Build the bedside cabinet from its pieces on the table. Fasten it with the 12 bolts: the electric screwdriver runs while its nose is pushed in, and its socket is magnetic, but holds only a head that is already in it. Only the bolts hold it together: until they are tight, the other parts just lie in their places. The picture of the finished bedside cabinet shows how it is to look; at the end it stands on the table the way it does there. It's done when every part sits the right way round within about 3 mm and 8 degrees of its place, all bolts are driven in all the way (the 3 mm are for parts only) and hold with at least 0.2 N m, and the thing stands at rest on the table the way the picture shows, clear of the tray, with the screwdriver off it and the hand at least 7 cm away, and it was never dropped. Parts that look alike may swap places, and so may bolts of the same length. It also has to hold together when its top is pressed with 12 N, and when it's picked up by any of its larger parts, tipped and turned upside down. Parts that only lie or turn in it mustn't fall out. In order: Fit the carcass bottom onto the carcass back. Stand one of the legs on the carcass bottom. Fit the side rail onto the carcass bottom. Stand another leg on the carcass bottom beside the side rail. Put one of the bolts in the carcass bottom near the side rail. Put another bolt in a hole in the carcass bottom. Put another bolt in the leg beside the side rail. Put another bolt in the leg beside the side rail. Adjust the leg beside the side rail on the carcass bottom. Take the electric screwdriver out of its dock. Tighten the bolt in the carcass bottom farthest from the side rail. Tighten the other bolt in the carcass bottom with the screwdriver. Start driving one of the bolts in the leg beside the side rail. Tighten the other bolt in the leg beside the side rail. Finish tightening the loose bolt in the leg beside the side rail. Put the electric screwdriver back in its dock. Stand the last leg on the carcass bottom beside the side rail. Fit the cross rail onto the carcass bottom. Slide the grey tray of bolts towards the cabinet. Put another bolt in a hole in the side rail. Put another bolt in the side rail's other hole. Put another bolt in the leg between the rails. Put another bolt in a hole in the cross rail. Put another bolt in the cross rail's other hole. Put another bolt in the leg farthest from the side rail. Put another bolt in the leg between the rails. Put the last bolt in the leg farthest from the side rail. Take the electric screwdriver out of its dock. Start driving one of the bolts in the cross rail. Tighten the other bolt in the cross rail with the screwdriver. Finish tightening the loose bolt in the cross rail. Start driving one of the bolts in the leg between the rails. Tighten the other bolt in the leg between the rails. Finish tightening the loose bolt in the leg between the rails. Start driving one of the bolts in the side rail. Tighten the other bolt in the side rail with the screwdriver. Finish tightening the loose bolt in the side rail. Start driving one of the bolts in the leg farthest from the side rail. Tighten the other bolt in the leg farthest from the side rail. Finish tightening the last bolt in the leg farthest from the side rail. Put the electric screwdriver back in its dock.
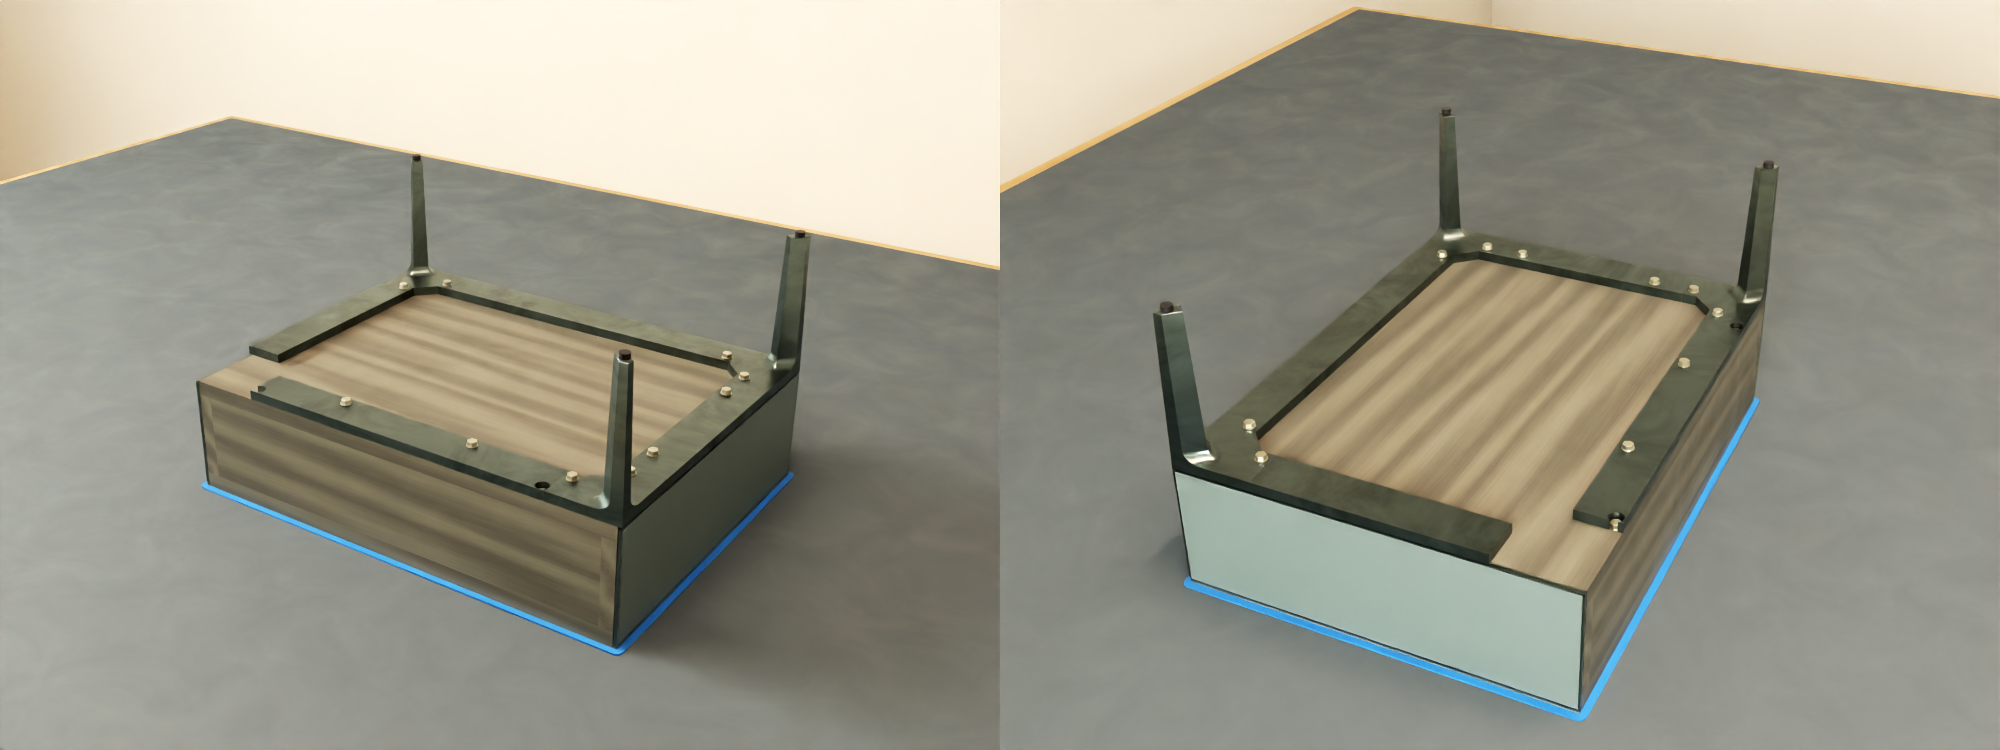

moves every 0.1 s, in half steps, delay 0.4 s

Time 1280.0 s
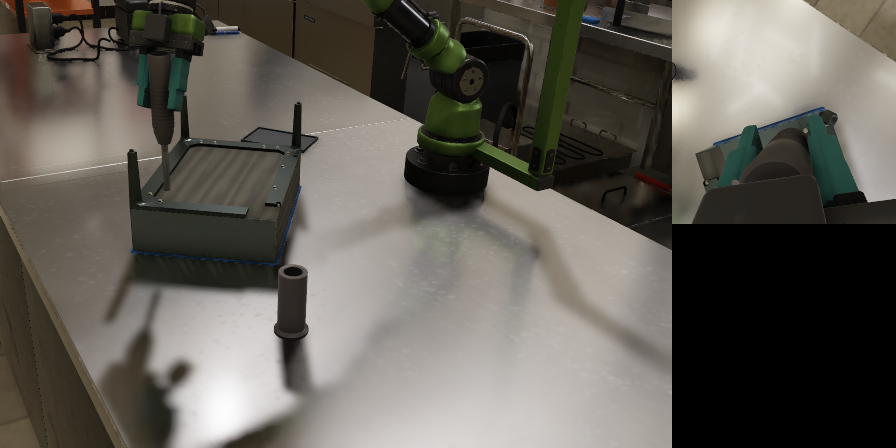C526 R444591516492591459403502524036e512550583

R568496432
R568496432
R567496434
R570498432498498502500
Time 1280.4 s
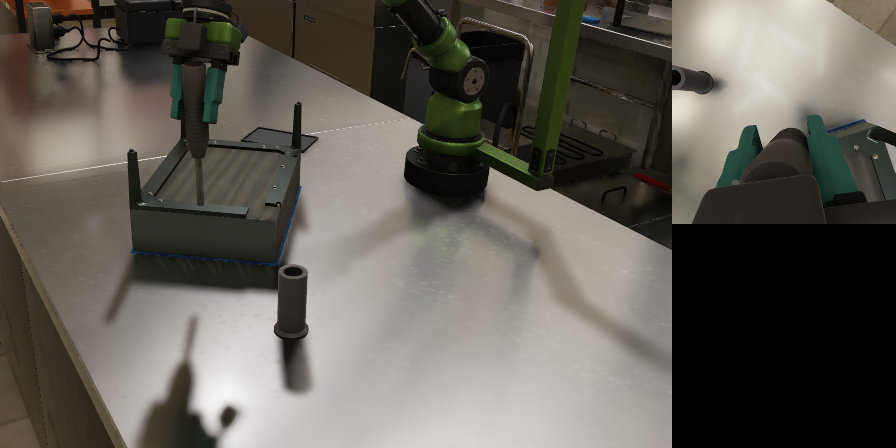C526 R459591502493591460403503524036e519545578

R570500430
R568502432498500500500
R561502435498500500500
R552502442496500501500
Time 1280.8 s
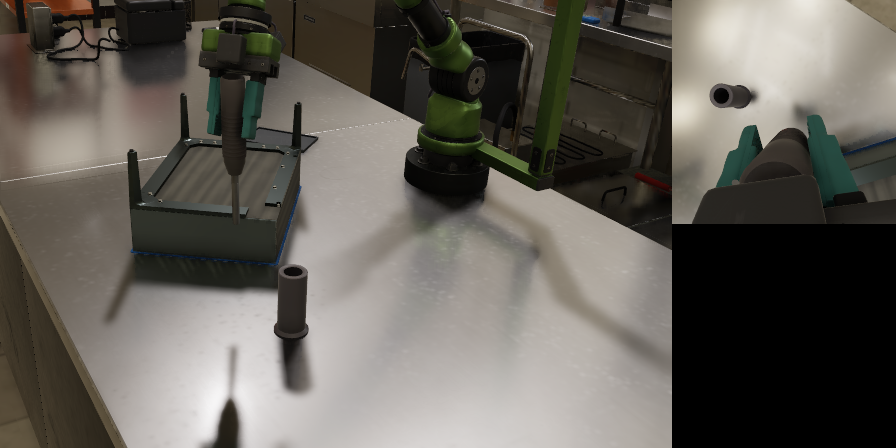C526 R474590488493591460403503524036e526545572

R542500450
R530500466
R519500481
R508500491
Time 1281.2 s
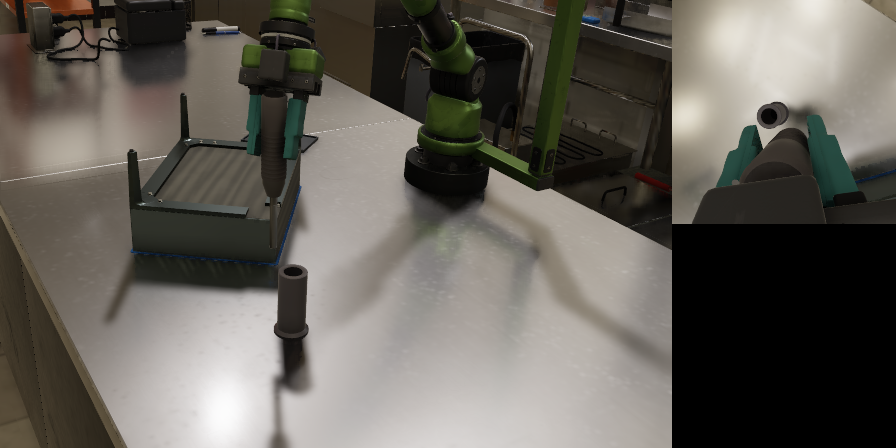C526 R488591473492591458403503523036e531547564

hold
R500498500
hold
hold
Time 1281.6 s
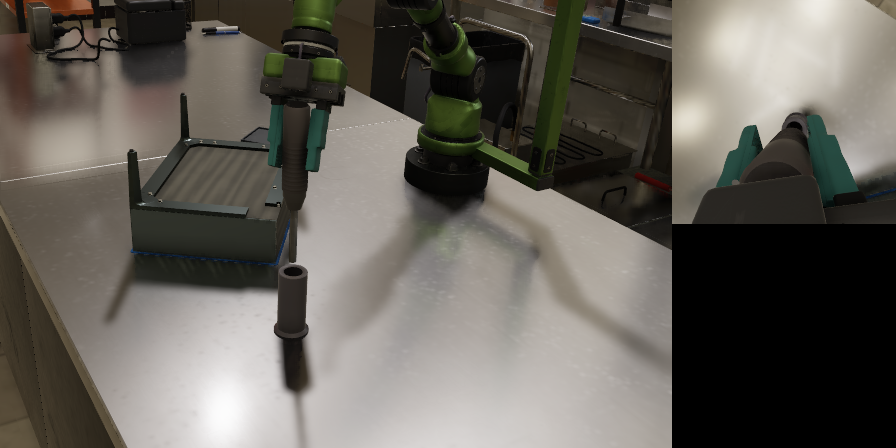C526 R494591467492590457403502523036e534550560

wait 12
R502500500
R502506502
R502518502
R502532500
R502546500
R500556502
